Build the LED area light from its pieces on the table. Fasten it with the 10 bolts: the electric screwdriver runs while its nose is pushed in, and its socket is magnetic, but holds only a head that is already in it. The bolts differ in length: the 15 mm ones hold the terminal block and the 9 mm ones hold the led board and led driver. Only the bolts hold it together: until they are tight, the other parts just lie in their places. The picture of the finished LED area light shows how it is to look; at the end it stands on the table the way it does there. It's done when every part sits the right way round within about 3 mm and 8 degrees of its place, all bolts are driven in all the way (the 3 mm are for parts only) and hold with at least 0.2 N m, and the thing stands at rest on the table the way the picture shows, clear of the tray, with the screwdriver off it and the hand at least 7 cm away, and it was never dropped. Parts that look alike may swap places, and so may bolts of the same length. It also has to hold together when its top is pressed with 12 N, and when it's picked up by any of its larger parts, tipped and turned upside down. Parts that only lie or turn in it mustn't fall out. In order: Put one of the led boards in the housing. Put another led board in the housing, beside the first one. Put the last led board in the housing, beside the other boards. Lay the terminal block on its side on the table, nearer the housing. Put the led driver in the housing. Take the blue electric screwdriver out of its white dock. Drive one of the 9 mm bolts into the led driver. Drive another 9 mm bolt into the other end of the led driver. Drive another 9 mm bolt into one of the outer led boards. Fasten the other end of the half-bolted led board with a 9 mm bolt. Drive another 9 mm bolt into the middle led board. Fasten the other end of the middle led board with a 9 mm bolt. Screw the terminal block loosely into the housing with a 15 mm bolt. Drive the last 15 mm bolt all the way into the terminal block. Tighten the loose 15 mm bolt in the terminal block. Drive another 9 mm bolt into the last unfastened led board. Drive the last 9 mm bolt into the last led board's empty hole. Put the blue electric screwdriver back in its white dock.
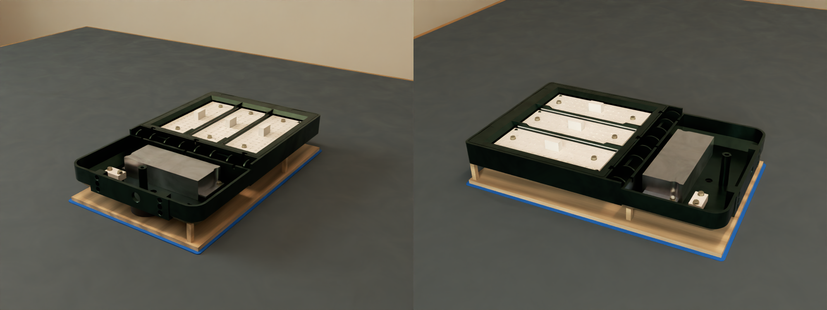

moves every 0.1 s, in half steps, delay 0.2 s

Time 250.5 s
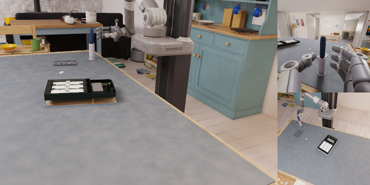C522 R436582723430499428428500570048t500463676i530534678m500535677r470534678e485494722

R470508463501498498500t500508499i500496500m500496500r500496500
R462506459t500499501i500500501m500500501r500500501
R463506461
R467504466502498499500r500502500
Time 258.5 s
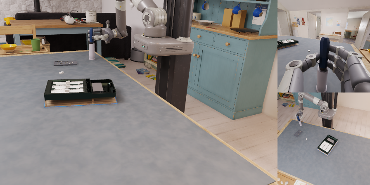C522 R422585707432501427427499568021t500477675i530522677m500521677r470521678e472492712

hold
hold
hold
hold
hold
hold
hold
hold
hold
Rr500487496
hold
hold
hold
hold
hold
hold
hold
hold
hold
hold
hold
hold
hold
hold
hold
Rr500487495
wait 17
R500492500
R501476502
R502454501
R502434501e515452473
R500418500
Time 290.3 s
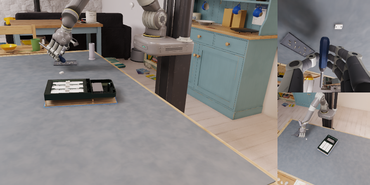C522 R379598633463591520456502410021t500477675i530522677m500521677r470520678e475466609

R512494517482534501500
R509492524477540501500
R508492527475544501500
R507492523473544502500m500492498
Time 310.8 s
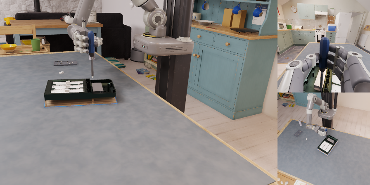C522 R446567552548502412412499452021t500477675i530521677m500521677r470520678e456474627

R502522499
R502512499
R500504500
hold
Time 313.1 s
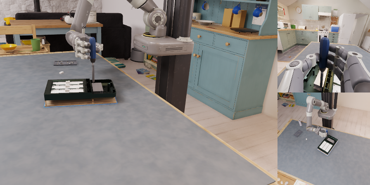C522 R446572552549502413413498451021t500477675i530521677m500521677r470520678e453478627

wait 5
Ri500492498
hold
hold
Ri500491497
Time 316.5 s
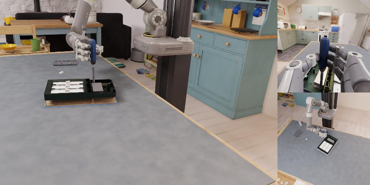C522 R446575552549501413413498451021t500477675i530522677m500521677r470520678e451480627

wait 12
R499498498
hold
hold
hold
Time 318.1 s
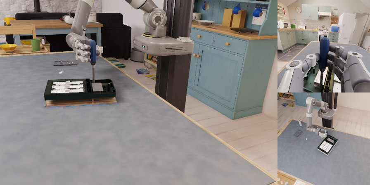C522 R446576552549502413413498451021t500477675i530522677m500521677r470520678e451480626

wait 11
R501502498e503500491
R501508498
R501508498
R501502502
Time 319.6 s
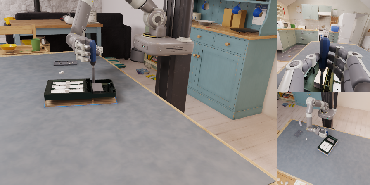C522 R446576552549502413413498451021t500477675i530522677m500521677r470520678e451481625

Rr500489496
hold
hold
hold
hold
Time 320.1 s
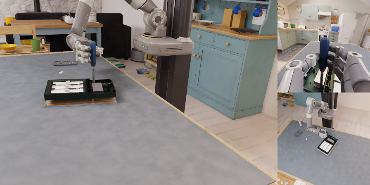C522 R446577552549502413413498451021t500477675i530522677m500521677r470520678e450481625

hold
R500500500
R500502500
R500504500
R500506500
R501506502
R501506502
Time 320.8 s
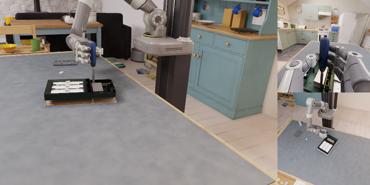C522 R446578552549501413413498451021t500477675i530522677m500521677r470520678e450482625

R500506500
R502506499
hold
R501506502
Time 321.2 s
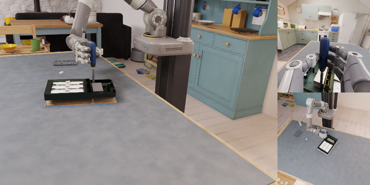C522 R446578552549501413413498451021t500477675i530522677m500521677r470520678e450482625

R501506502
hold
R502508499
hold
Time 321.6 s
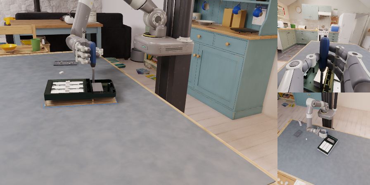C522 R446578552549501413413498451021t500477675i530522677m500521677r470520678e449482625

hold
hold
hold
hold
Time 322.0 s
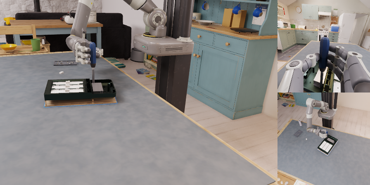C522 R446578552549501413413498451021t500477675i530522677m500521677r470520678e449483625

R501508502
hold
hold
R502506499
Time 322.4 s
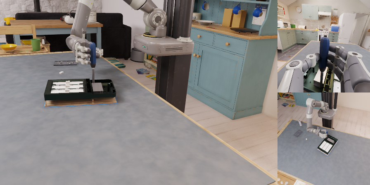C522 R446579552549501413413498451021t500477675i530522677m500521677r470520678e449483625

hold
R502508501
hold
hold
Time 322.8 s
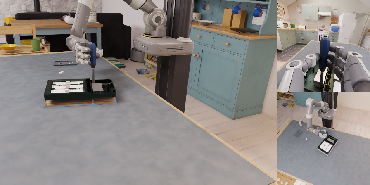C522 R446579552549501413413498451021t500477675i530522677m500521677r470520678e449483625

hold
R500508500
hold
hold
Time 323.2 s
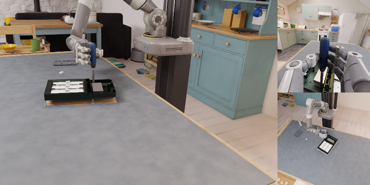C522 R446579552549501413413498451021t500477675i530522677m500521677r470520678e449483625

hold
hold
hold
hold
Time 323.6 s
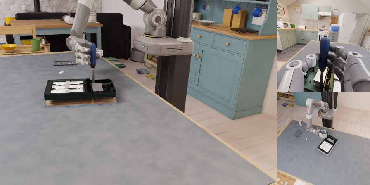C522 R446579552549501413413498451021t500477675i530522677m500521677r470520678e449483625

hold
Re466518629
hold
hold
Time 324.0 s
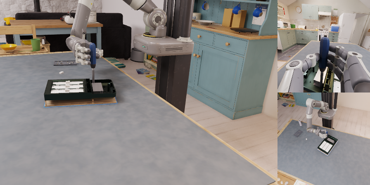C522 R447580551550501413413498450021t500477675i530521677m500521677r470520678e447484630

R496506501t500514495i500488495m500487495r500485494
R501510498t500516494i500489497m500489496r500487495
Ri500490497m500490497
Rt500517493
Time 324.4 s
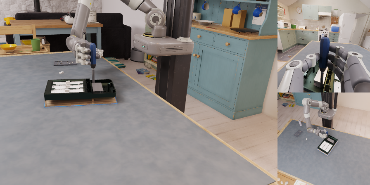C522 R446580551550501413413498450021t500477675i530522677m500521677r470520677e444486641

R500508500m500491497
hold
Rt500518493r500489496
hold
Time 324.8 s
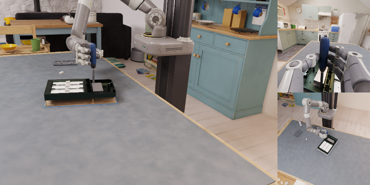C522 R446580552549501413413498451021t500476675i530521677m500521677r470520677e444486641

hold
Re496506520
hold
hold
hold
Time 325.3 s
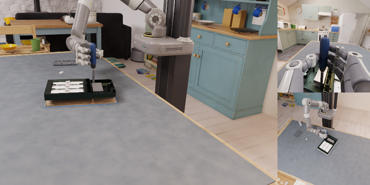C522 R446580552549501413413498451021t500476675i530521677m500521677r470520677e444487644

hold
hold
hold
hold
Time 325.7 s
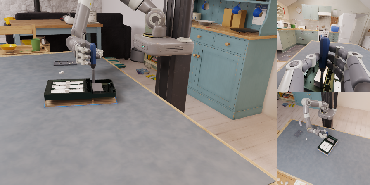C522 R446580552549501413413498451021t500476675i530521677m500521677r470520677e444487644

Ri500491497
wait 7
Ri500491498
hold
R501500502
R502492501
R502482501
R501472502
R501466502
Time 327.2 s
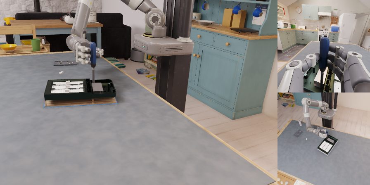C522 R447578552549501413413498451021t500476675i530521677m500521677r470520678e445485644

R501470502
R500482500
Ri500491497
hold
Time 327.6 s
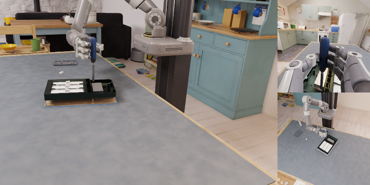C522 R446572552549502413413498451021t500476675i530521678m500521677r470520677e449480644

hold
hold
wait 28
R500498500498500499500
R498498501495502497500r500489497
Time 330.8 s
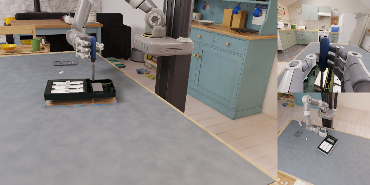C522 R447572552549501413413498451021t500476675i530521677m500521677r470520677e448480645

R498500501495502497500
hold
R500498500
hold
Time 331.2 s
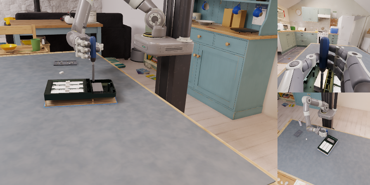C522 R446572552549498413413498451021t500477675i530521677m500521677r470521678e447482645

hold
hold
hold
hold
hold
hold
hold
hold
hold
hold
hold
hold
hold
hold
hold
hold
hold
hold
hold
hold
hold
hold
hold
hold
hold
hold
hold
hold
hold
hold
hold
Rr500488496
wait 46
Rm500492498
hold
hold
Rm500491497
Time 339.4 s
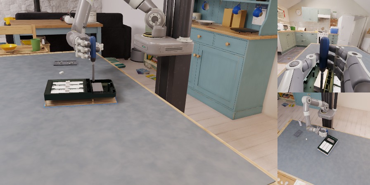C522 R446572552549498413413498451021t500477675i530521677m500521678r470520678e447482645

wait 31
R501484502
R501464504
R492466515507512502500
R480482531515526502500
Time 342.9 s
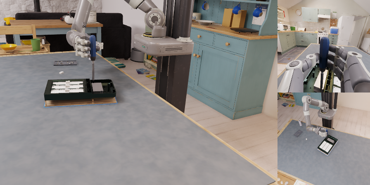C522 R446568553548498413413498452021t500477675i530521677m500521678r470520678e449479646

R470494545520538502500
R463502551523544501500
R456508553525544499500
R449510553525544499500
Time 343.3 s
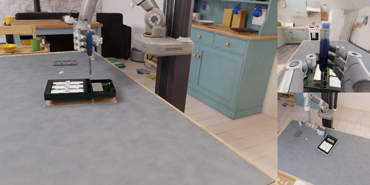C522 R439566562524512404403502477021t500477675i530521677m500521678r470520678e463465648

R439512554524544497500
R430512553524544495500
R424514552523542493500
R421516551520538492500
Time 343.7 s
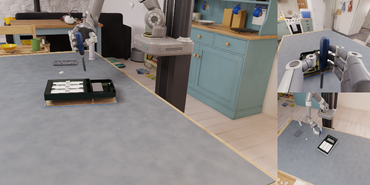C522 R425569574491530405401506511021t500477675i530521677m500521678r470520678e475457648

R421516555520538490500
R422518561519540488500
R430520565519542488500
R438522571519542486500
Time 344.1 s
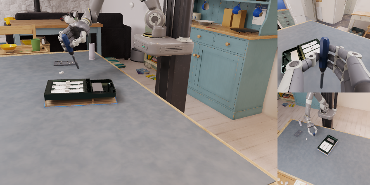C522 R408574587468545417409510540021t500476675i530521677m500521678r470520678e480454647

R446522577516542485500
R451522580516542483500
R450522578514540483500
R446520575512536484500
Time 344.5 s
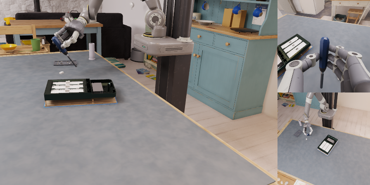C522 R396579604451559436428514568021t500477675i530521677m500521678r470520678e483453646

R443520574512534484500
R442520576510534484500
R445520580507534483500
R447522581505532484500
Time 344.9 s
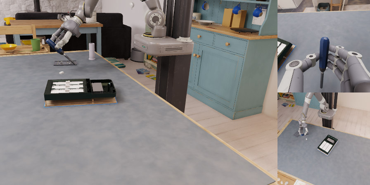C522 R384584621445570455450516585021t500477675i530521677m500521678r470520678e479454645

R450524582505530484500
R448526585505532484500
R451524586504532484500
R454520589502530485500
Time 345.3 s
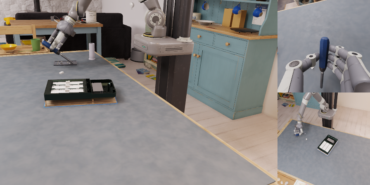C522 R372590640445579471475517595021t500477675i530521677m500521678r470520678e471459645

R459520592501532483500
R462522589499532484500
R465524586499530484500
R470524587500528485500
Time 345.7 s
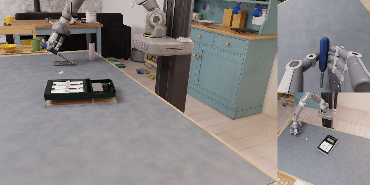C522 R363595659451585483500519598021t500477675i530521677m500521678r470520678e461467643

R476522578498526488500
R482520564497522490500
R490514543498514494500
R494512523501508496500
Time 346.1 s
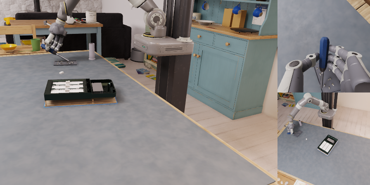C522 R357600676458590490521520596021t500477675i530521677m500521678r470520678e451477642

R499510509
R501512502500502500500
R502510501
R502512501
